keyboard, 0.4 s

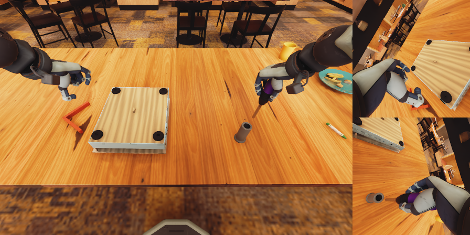R 270 318 360, 18 98 1, -50 8 86, 25, tips 14 16 105, 18 52 106, 3 54 106, -11 46 102. L -271 294 343, 0 100 0, -26 0 -97, 31, tips 13 -9 91, 13 -70 92, 5 -36 62, -8 -34 55. Base. Head 0 50. Camera 556, 0 77 64, 100 0 0

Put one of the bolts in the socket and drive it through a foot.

R> d11 r26 w15 e9 x15 thumb -1 0 0
